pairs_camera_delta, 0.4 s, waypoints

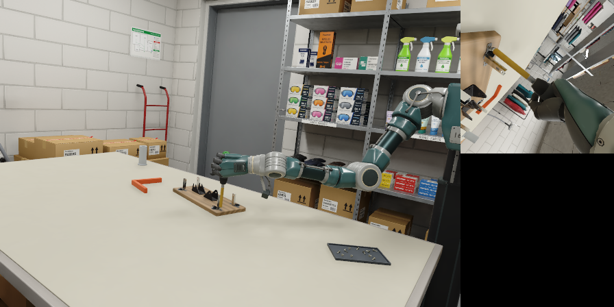R -60 44 1234, -68 -13 72, -73 15 -66, 0, tips 35 64 103, 20 38 68, 6 37 68, -9 33 63, -22 31 60. Base. Camera 420, 9 -98 -18

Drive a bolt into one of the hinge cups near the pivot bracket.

position x=+0 y=-1 z=+1 rotation rx=+0.4 ry=+0.2 rz=+0.1 thumb thumb_x=-1 thumb_y=+1 thumb_z=-1 index index_x=+1 index_y=+8 index_z=-12 middle middle_x=+0 middle_y=+6 middle_z=-11 ring ring_x=-1 ring_y=+10 ring_z=-10 little little_x=+0 little_y=+10 little_z=-11
